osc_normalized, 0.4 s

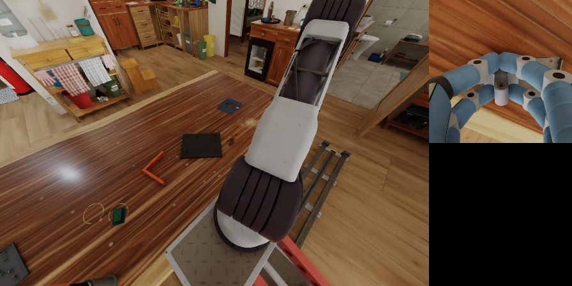R 464 -634 792, 0 0 -100, 51 -86 0, 0, tips 18 -6 146, 18 5 145, -18 13 146, -18 -12 146. Base. Head -45 50. Camera 266 136 1376, 45 -45 -77, -71 -71 0

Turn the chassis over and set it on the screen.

[-0.005, -0.004, 0.047, 0.000, 0.000, 0.000, 1.00, 0.000, 0.000, 0.000, 0.000, 0.000, 0.000, 0.000, 0.000, 0.000, 0.000, 0.000, 0.000, 0.000, 0.000, 0.000, 0.000, 0.000]
